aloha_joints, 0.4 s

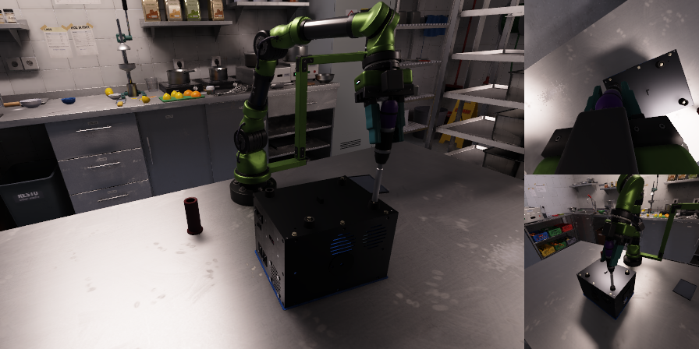R joints -15 16 1 72 -39 86 12, 490 79 342, 38 -14 -91, -34 -94 0, 34. Camera 886 -369 524, -83 38 -42, 43 90 -3
[-0.253, 0.282, 0.009, 1.264, -0.681, 1.495, 0.210, 0.37]

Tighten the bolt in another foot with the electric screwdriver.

[-0.251, 0.309, 0.007, 1.227, -0.683, 1.504, 0.200, 0.00]
